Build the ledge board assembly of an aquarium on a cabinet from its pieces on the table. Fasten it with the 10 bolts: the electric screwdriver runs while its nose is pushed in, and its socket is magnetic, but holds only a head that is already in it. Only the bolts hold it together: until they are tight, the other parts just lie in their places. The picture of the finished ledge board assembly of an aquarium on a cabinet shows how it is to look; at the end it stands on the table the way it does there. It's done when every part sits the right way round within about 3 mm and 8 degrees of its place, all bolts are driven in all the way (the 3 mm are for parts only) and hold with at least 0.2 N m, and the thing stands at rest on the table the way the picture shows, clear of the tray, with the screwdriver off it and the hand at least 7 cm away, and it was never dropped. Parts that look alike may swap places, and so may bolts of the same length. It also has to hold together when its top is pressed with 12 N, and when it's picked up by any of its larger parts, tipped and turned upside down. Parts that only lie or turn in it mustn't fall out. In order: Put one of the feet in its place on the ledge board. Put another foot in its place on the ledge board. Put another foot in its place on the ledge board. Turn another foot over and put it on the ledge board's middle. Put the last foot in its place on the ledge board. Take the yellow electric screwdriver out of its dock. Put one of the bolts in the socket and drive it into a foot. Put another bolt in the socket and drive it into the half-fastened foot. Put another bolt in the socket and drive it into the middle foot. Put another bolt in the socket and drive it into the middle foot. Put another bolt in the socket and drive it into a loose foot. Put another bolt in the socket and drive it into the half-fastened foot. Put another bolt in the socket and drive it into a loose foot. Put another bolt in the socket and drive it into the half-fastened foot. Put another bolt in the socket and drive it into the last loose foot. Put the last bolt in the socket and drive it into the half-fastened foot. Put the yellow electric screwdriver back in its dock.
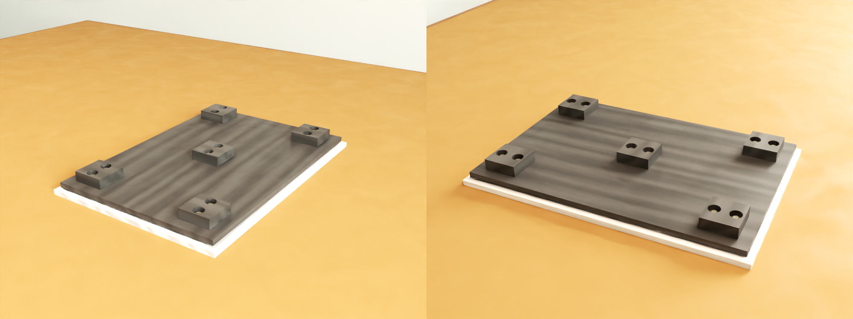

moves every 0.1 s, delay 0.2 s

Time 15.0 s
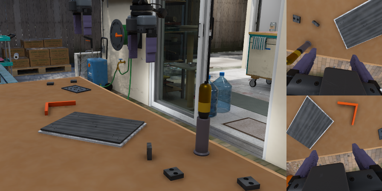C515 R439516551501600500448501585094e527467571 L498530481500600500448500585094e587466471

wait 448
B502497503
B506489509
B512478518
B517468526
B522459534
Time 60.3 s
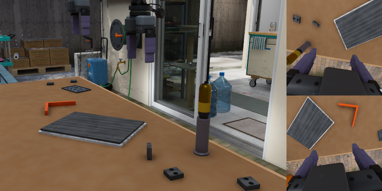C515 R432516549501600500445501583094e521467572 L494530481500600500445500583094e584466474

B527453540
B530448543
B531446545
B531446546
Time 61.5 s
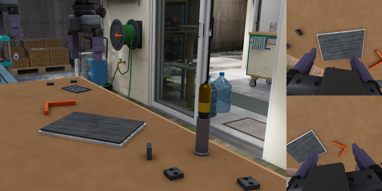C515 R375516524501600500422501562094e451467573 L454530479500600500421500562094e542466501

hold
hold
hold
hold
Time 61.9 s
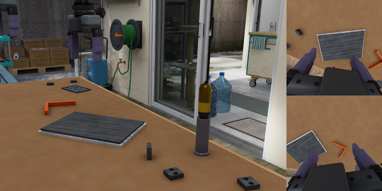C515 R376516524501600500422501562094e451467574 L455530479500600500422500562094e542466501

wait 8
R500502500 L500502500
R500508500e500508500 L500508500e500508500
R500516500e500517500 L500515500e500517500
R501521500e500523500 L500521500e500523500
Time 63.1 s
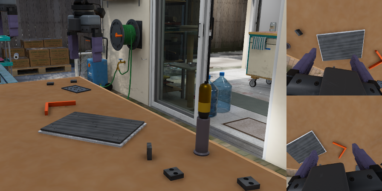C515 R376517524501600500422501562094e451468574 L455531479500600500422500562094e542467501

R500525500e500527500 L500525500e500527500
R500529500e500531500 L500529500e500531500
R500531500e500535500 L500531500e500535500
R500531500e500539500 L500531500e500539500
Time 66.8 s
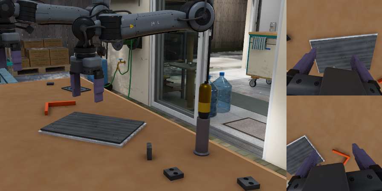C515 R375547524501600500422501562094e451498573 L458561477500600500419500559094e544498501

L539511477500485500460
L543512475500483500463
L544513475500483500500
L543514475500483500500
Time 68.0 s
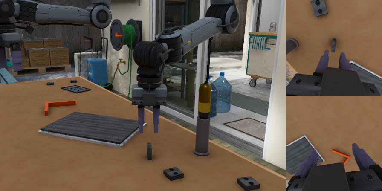C515 R376547524501600500422501562094e451498573 L505579450500600501400500498030e565499511

hold
hold
hold
hold
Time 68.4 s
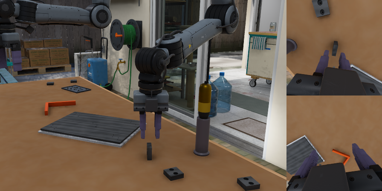C515 R376547524501600500422501562094e451498573 L505581449500600500400500497030e566499511

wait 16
L500504499
L500510499
L500514499
L500515499
L500515499
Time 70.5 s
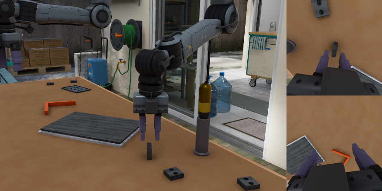C515 R376547524501600500422501562094e451498573 L505584449500600500400500497030e564499510

L499513499
L499509500
hold
hold
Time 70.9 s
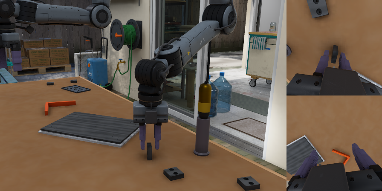C515 R376547524501600500422501562094e451498573 L505590448500600500400500497030e562499508

L500500500500500500470
hold
hold
hold
hold
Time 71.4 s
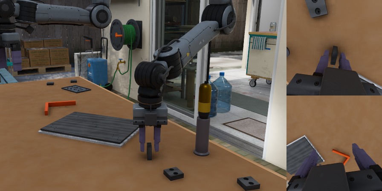C515 R376547524501600500422501562094e451498573 L505590449500600500400500497028e562499508

hold
hold
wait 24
R502500498499498501462 L500497500
R504499495497495503500 L500489500
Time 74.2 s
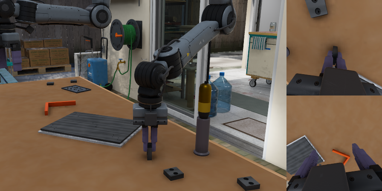C515 R376547524501600500421501562094e451498573 L504590449500600500400500497012e562499508

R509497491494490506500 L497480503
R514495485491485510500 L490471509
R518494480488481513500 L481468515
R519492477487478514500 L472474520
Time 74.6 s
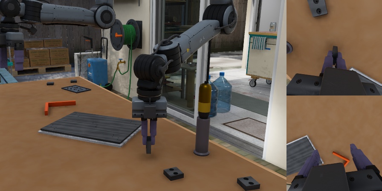C515 R379545520492599491413498550070e459499575 L502582450500600499400500497012e564499510

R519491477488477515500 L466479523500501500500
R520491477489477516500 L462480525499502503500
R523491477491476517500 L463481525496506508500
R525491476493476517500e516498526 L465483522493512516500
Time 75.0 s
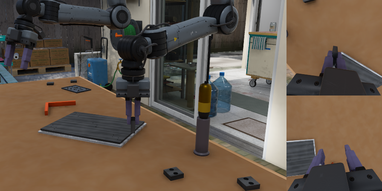C515 R388542509477592468403482519056e475499579 L488571460498600499400498498012e563499509

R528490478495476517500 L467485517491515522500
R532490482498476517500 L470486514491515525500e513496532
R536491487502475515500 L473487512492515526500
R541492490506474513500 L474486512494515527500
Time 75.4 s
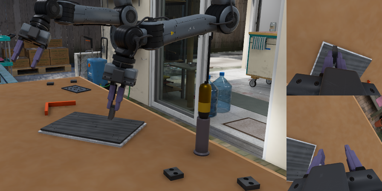C515 R400537499469582452411457485056e477498594 L474564469468594490407470520012e568498519

R542493492509474511500 L475485513496514527500
R540494494511474510500e474497516 L475484515497513528500e502497509
R540494495512474508500 L475484516500512529500
R541494497513474505500 L476484517502511529500
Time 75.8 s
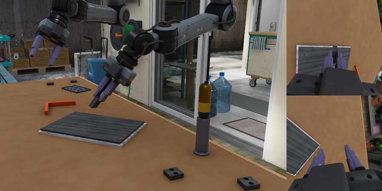C515 R418534496474583451434448446056e467496607 L462558475432573495432439541012e569496528

R538496498514474503500 L476483517504511529500
R533499497514475502500 L477483516506511529500
R525504494512480501500 L478483514508509528500
R513512493508487500500 L478484515509508526500
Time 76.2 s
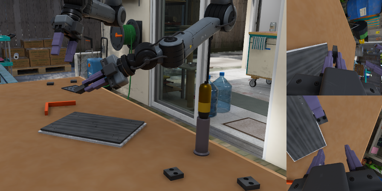C515 R437532494488592463468461414056e468498601 L450550483406532514477413544012e566498521

R504513495505492499500 L479487513508507522500
R500507498 L481492508506504515500
L486497503504502508500
L493499502502501503500
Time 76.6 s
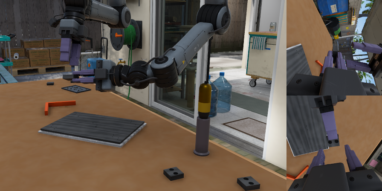C515 R439536492492594467477466409056e472499594 L442545488403504523505406535012e557499509

hold
R501500500
hold
hold
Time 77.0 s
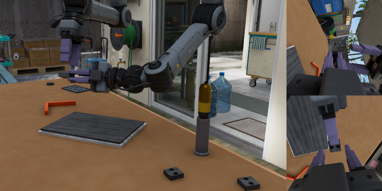C515 R439536492492594467477466409056e472499594 L440545488403500524508406533012e554499507

hold
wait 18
R499503499
R497510496500501499500
R496515494500501498500
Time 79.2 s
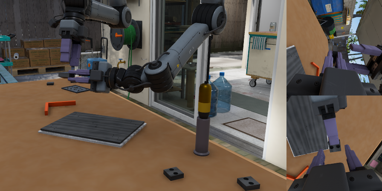C515 R439537492492594468476467409056e472499594 L440545488403501524508406533012e554499507

R496516494499501498500
R497514495
R497513496
R498510496
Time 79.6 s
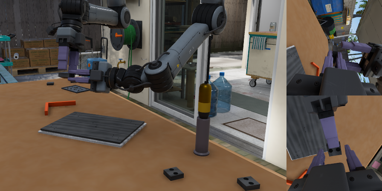C515 R437544490494594467474467409056e470499592 L440545488403501524508406533012e554499507

hold
hold
R500500500500500500460
R500500500500500500460
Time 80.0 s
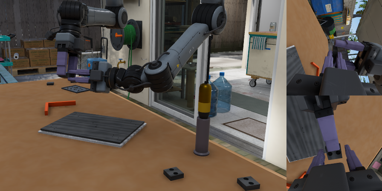C515 R437546489494594467474467409056e468499592 L440545488403501524508406533012e554499507

R500500500500500500460
R500500500500500500460
R500499500500500500462
hold
hold
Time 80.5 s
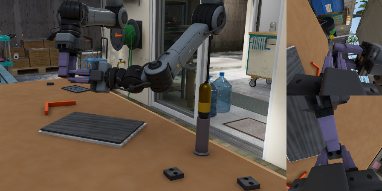C515 R437546489494594467474467409038e468499592 L440545488403501524508406533012e554499507

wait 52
L500501501500501500528
hold
hold
L500500500500500500500
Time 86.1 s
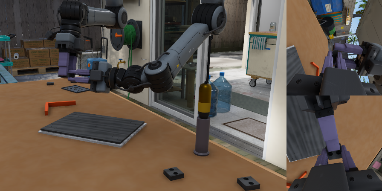C515 R437546489493594467474467409038e468499592 L440545488403500524508406533020e554499507

hold
hold
R499501500500501500500 L500500500
R493502501500504499500 L506501498497499498500
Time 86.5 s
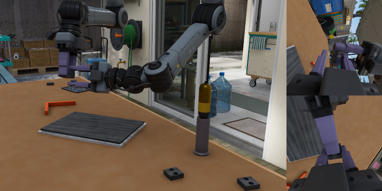C515 R437546489494594467474467409038e468499592 L440545488403500524508406533040e554499507

R486504503501507497500 L513502494493498495516
R484510503503514495500 L518505488487497491500
R485516502504521494500 L520508482481497488500
R486520502504525493500 L516509478479497485500
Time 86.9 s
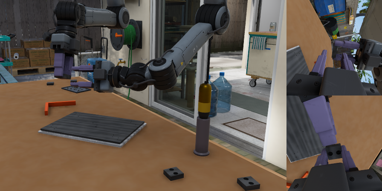C515 R431549490494595471457471414038e470499589 L446547484403514520497412547040e560499511

R489522502504528492500 L511510476478496482500
R490523502505529493500 L511512474478497480500
R490523502505528493500 L513513474480498479500
R490523502504528493500 L516512473481499478500
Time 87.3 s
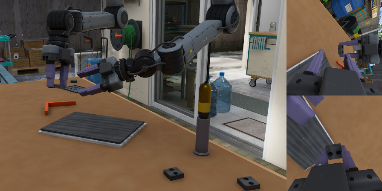C515 R427558491495598479426482435038e468500585 L451551475409541508477433570056e569499514

R492523503504529494500 L519511473482500476500
R491523503505529495500 L523512474484500475500e505500492
R490524503505529495500 L527512475487501474500
R490524503505529496500e498498479 L531514477490502472500
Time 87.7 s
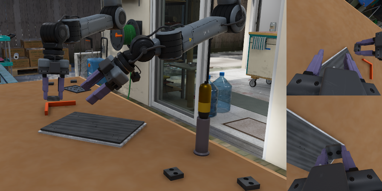C515 R422569492497599487404494473038e466499578 L459556463429570493458467585056e572499512

R490523502505528496500 L534515478493502471500
R492524501505527497500 L537514481498503471500
R493525500505525497500 L539514485503504471500
R495522501504519498500 L541514488507503472500
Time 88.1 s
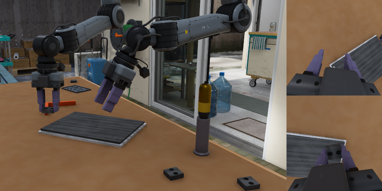C515 R418581493500600497402501521038e465498568 L477562452469594487455498589056e572499502

R498518501502512499500 L543514490510503475500
R500511502501506500500 L542515484509502484500
L539516475506501492500
L537517470
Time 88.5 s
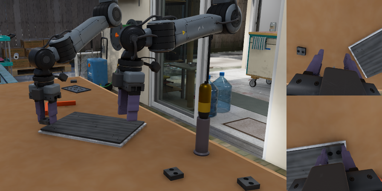C515 R417588493502600500407502537038e463497562 L495569445498600499458500591056e563499501

L533515470
L532515471
L533517470
L531519473
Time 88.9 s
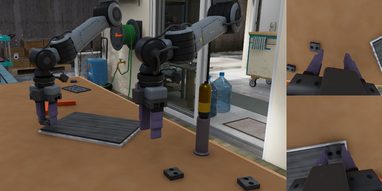C515 R417588493501600500407502536038e463497562 L510576431500600500458500591056e565499496

L527520477
L517519486
L508517494
L502510499
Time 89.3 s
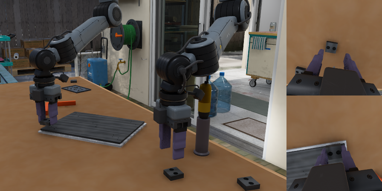C515 R417588493501600500407502536038e463497562 L520584423500600500458500591056e568497488

L501503500
hold
hold
hold
hold
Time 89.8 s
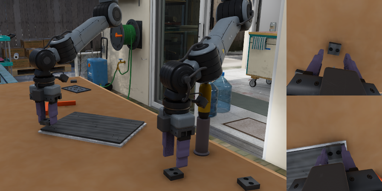C515 R417588493501600500407502536038e463497562 L520586423500600500458500591056e569497487

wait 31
L500501500
R501502504 L499505500
R503504509 L499511499
R504507513 L499516499
R504509515500501501500 L500517500
R503509512 L499515500
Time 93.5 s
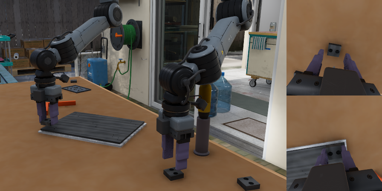C515 R418589496502600500407502536038e465498565 L520591422500600500458500591056e568496484

R502508506 L499513499
R500506502 L500507498
R500504501 L500502499
hold
